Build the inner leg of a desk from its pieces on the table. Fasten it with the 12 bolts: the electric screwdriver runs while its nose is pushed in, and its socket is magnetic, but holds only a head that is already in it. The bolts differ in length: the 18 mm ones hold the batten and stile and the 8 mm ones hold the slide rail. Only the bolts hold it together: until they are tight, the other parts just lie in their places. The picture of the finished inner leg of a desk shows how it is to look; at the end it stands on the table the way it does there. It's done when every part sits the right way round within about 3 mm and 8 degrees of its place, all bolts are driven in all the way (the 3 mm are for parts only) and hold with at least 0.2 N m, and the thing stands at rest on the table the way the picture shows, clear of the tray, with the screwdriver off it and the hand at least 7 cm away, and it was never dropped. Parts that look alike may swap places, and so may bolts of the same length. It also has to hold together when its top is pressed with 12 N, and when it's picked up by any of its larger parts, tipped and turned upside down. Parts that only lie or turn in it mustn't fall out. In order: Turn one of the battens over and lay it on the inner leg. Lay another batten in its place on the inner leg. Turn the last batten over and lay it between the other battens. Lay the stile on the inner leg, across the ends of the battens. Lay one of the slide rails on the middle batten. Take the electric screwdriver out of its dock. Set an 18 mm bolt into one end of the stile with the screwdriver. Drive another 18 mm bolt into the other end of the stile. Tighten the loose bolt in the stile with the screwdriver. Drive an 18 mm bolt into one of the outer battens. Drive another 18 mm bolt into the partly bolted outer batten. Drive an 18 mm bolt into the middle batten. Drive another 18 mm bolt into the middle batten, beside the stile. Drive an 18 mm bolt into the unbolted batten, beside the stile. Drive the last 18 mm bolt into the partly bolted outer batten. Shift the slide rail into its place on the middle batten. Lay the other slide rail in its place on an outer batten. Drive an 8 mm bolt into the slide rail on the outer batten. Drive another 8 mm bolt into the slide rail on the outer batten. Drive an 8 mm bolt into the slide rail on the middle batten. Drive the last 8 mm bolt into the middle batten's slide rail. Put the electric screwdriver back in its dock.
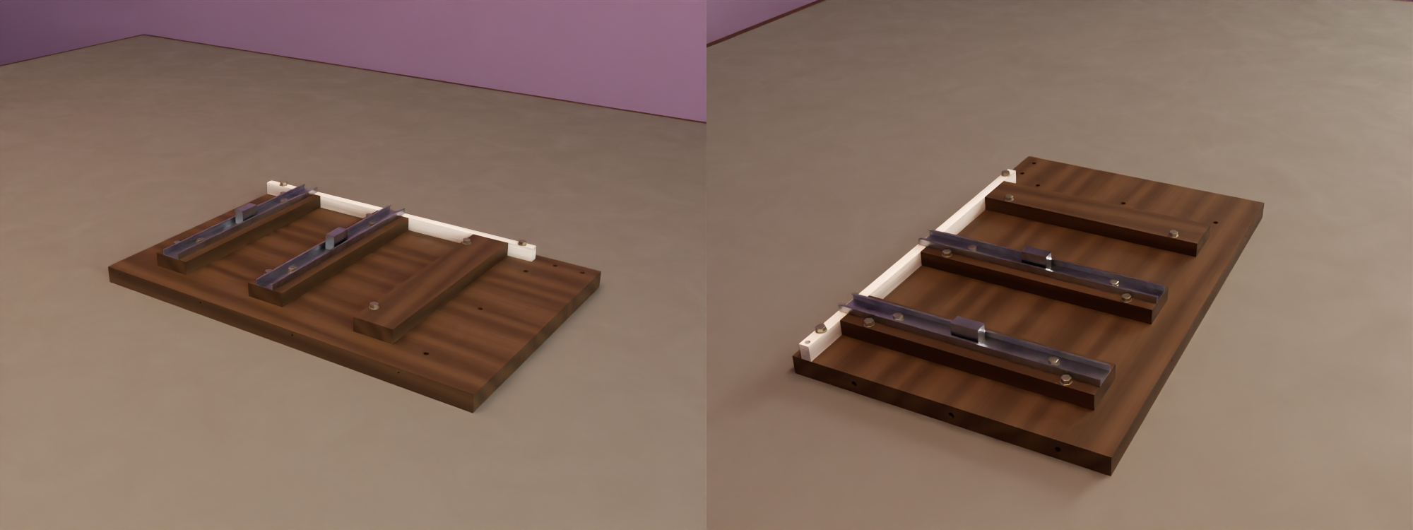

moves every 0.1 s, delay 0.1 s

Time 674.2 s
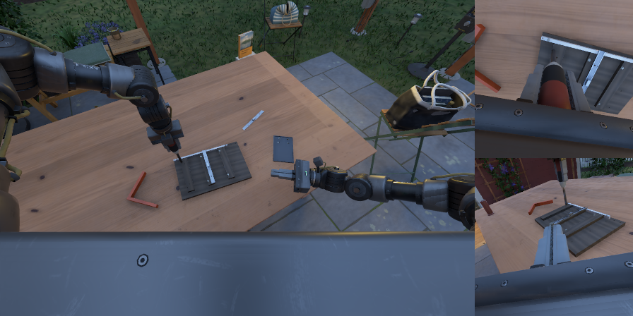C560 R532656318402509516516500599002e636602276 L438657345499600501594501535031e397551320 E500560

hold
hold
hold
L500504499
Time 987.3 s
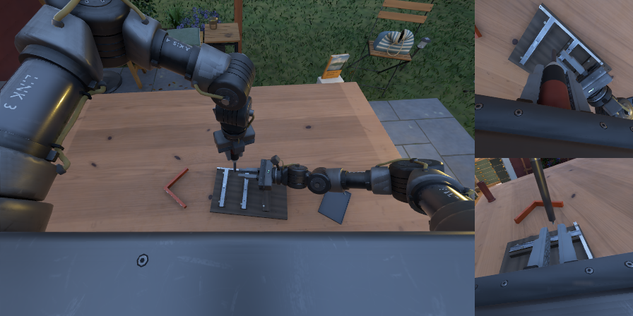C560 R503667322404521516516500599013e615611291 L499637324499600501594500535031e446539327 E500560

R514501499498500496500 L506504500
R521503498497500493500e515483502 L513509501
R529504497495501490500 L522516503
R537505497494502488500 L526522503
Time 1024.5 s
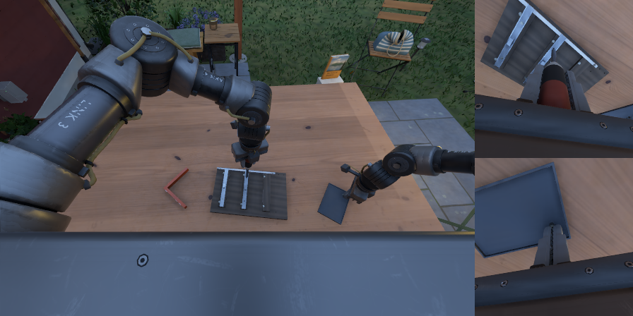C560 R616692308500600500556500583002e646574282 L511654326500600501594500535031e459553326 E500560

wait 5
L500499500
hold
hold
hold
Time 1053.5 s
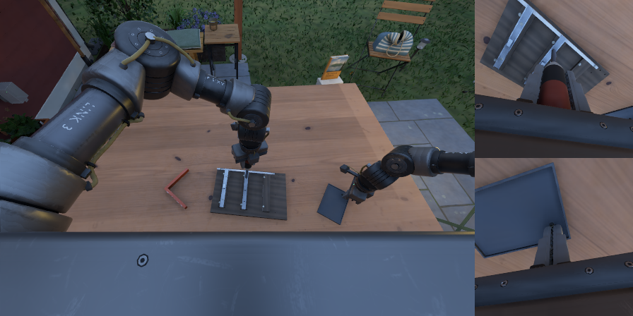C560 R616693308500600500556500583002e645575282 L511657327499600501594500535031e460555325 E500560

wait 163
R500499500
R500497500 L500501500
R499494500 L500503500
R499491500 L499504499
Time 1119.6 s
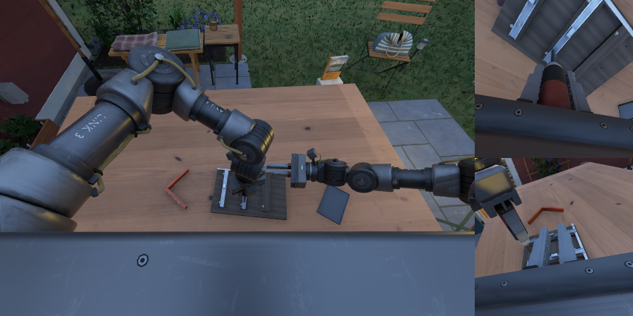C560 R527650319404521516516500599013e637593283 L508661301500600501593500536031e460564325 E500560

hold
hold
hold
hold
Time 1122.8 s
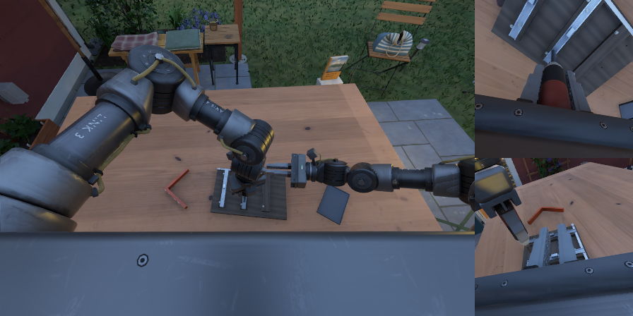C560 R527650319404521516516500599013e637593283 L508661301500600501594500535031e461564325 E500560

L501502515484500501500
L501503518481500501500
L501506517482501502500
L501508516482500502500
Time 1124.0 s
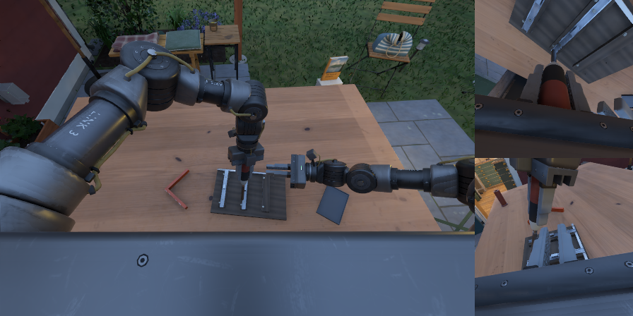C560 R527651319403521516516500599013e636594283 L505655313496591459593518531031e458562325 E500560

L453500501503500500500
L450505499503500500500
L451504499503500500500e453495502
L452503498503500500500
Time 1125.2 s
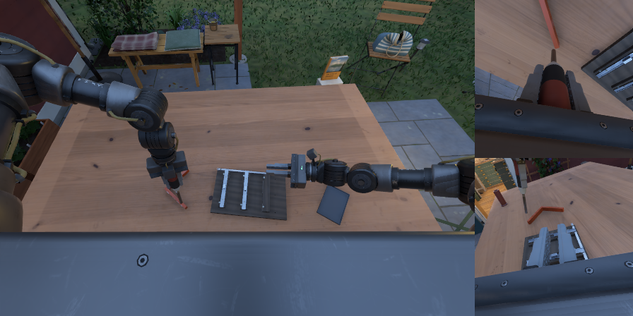C560 R527651319404521516516500599013e637593283 L444653304498597475594511533031e397555320 E500560

L454494482504500500500e455491472
L454495481504500500500
L454495480503500500500
L455494480503500500500
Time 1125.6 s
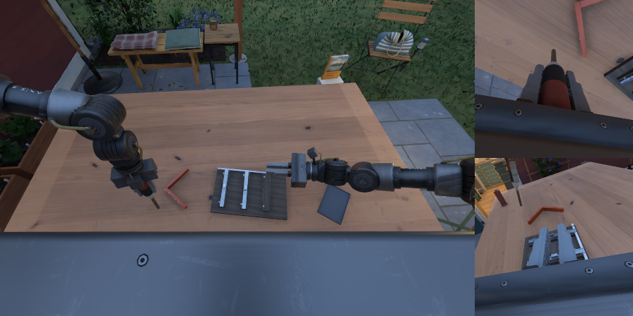C560 R527649319404521516516500599013e637593283 L424650296498598481594508534031e377550307 E500560

L455494480503500500500e458495453
L456493478504500500500
L458492477504500500500
L459492476504500500500
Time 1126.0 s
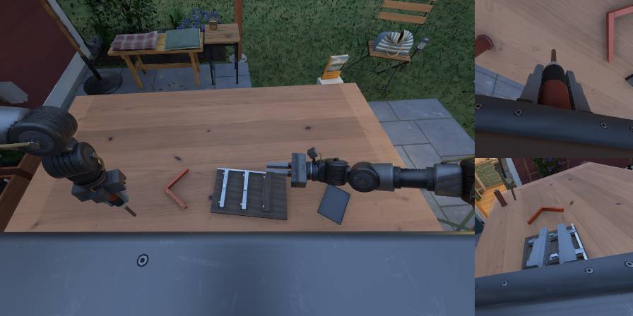C560 R527649319404521516516500599013e637593283 L405647286499599486594506534031e358549285 E500560

L460491475503500500500e470502430
L461490473503500500500
L463490472504500500500
L465489470504500500500
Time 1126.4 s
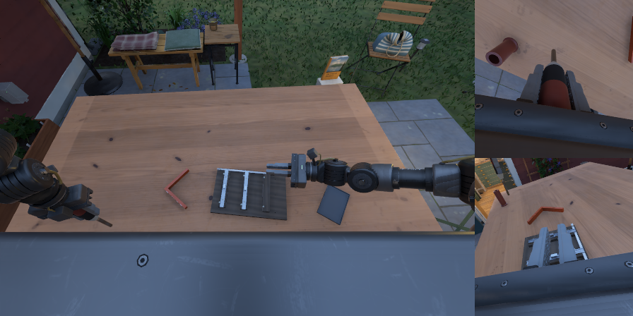C560 R527650319404521516516500599013e637593283 L388645275499600492594503534031e344552254 E500560

L465487469503500500500e499512418
L466486467503500500500e506497425
L466484466503500501500e511486430
L470485469503500501500e514483439
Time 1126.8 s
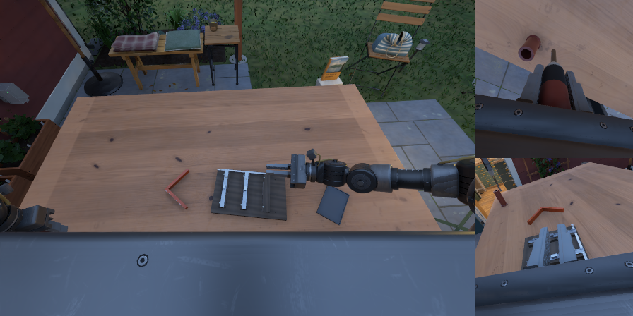C560 R527651319404521516516500599013e637593283 L373640261500600497594501534031e343557218 E500560

L475486474503500501500e516479451
L481490481e513482467
L487494488501500500500
L494497495
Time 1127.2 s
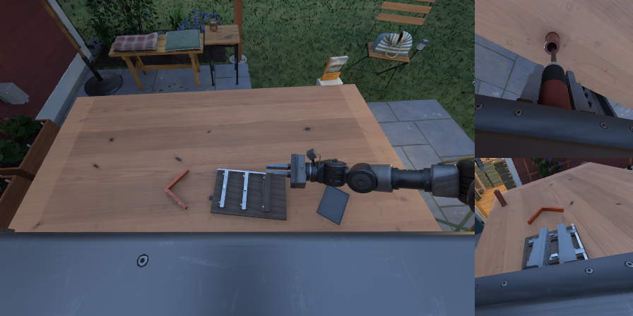C560 R527650319404521516516500599013e637592284 L363634251499600501594500534031e350548197 E500560

hold
hold
hold
hold
hold
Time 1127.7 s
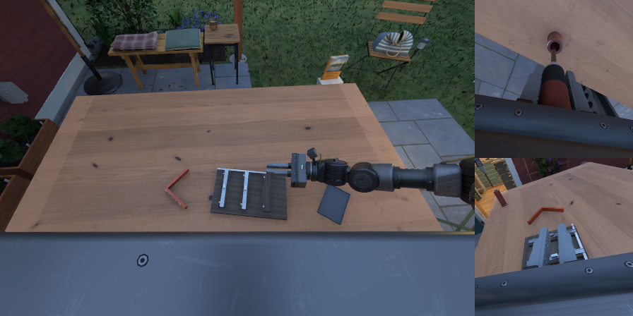C560 R527649319404521516516500599013e637593283 L362633250500600501594500534031e351547194 E500560

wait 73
L500501501e499495502
L500505501
L500508501e498495506
L501510502500499500500
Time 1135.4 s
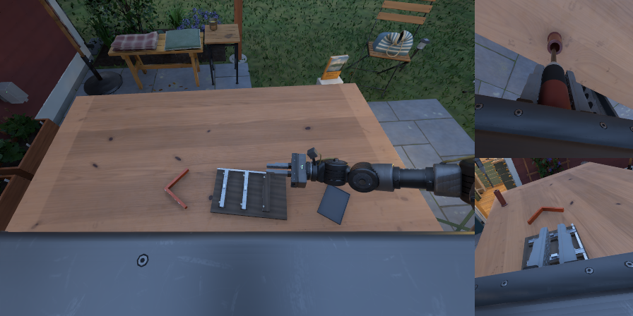C560 R527649319404521516516500599013e637593283 L362635251500600501594500534031e350546195 E500560

L501515502
L501520502
L500524502
L500528501
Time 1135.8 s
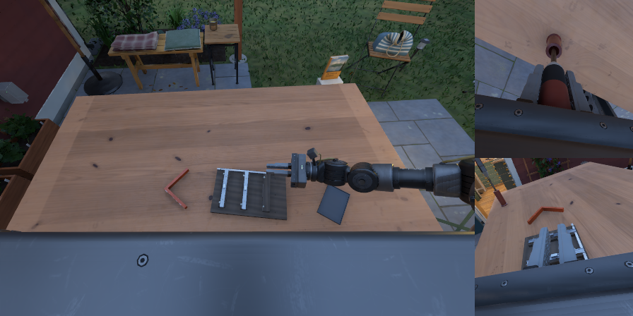C560 R527650319404521516516500599013e637593283 L362642251500600501594500535031e349547198 E500560

L500529500
L500529499
L500526499
L501522499
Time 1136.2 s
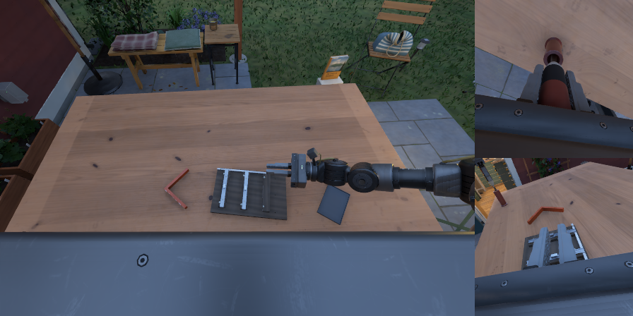C560 R527650319404521516516500599013e637593283 L362655252500600500594500535031e347550204 E500560

L501516499
L501511499
L501507499
L501505499
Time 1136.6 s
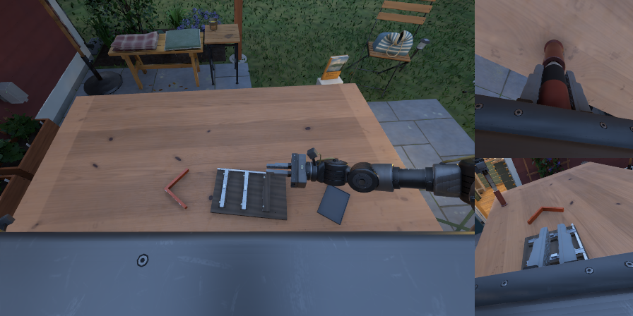C560 R527650319404521516516500599013e637593283 L362663251500600501594500535031e345552208 E500560

L500503499
L500501500
hold
hold
hold
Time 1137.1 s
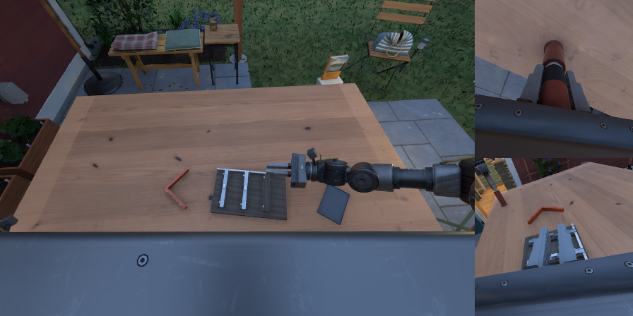C560 R527650319404521516516500599013e637593283 L362664251500600501594500535031e345552209 E500560

L500502500500500500525
hold
hold
hold
L500500500
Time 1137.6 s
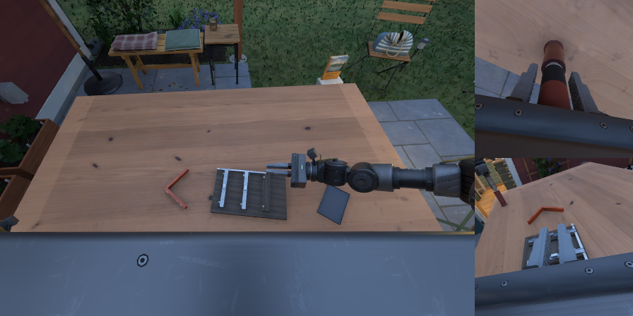C560 R527650319404521516516500599013e637593283 L362665251499600501594500535054e345552209 E500560

hold
L500499500
L500495500
L500488500
L500480500e504496485
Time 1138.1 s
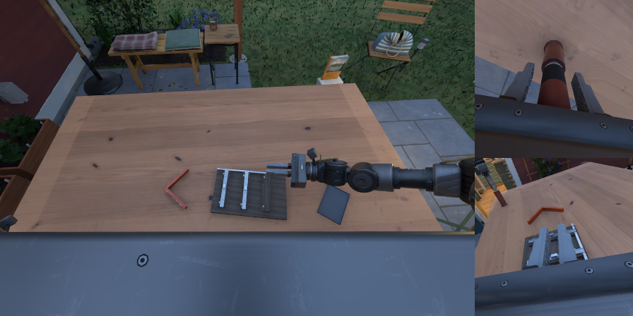C560 R527650319404521516516500599013e637593283 L362663251500600501594500535056e345552209 E500560

Re500499501 L500471500
L500464501e506490483
Re502502500 L500460499
L500463500e504485490
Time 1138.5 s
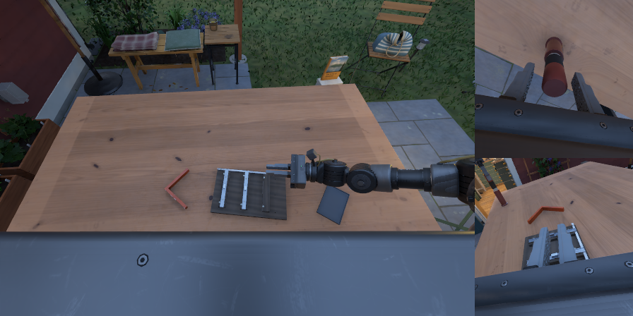C560 R527651319404521516516500599013e637594284 L362652251500600501594500535056e348552201 E500560

Re502503500 L499472500
L500480500e502487498
L501489499
hold
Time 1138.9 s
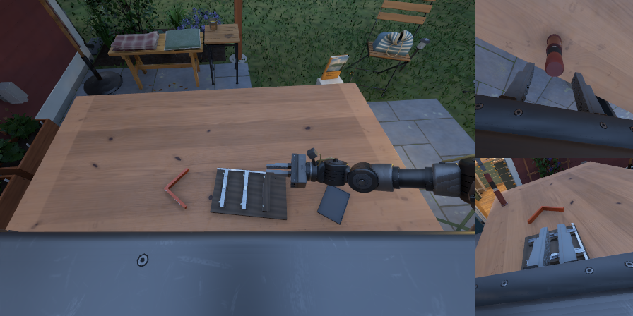C560 R527649319403521516516500599013e637593284 L362638251499600501594500535056e349546197 E500560

hold
hold
hold
hold
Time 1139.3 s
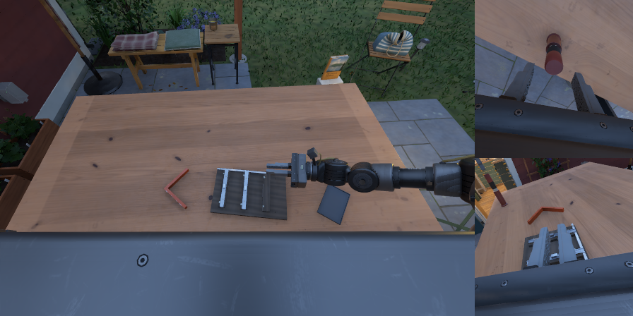C560 R527650319404521516516500599013e637593283 L362638251499600501594500535056e349544197 E500560

hold
hold
hold
hold
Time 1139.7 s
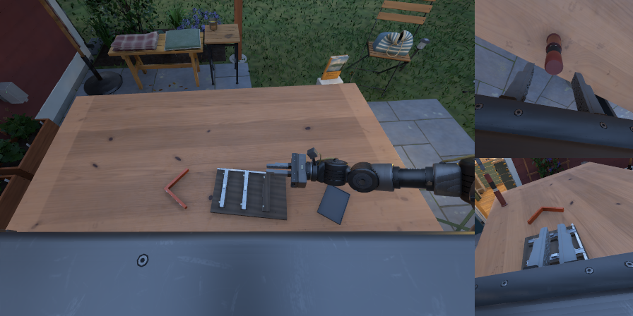C560 R527650319404521516516500599013e637593283 L362638251499600501594500535056e349544197 E500560

hold
hold
hold
hold
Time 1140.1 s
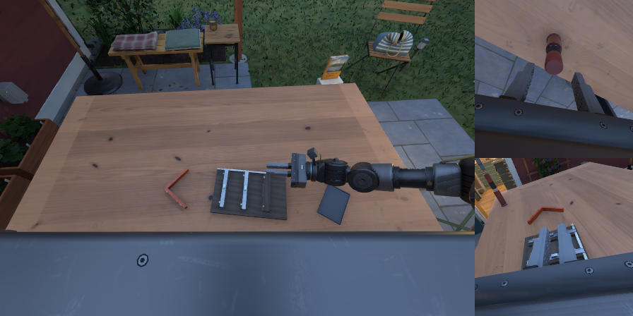C560 R527650319404521516516500599013e637593283 L362638251499600501594500535056e349544197 E500560

done
